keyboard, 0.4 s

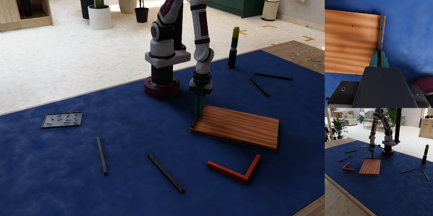R 150 616 962, 0 100 0, -93 0 36, 7. Camera 653, 0 53 85, 100 -1 0

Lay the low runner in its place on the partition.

> f4 x7
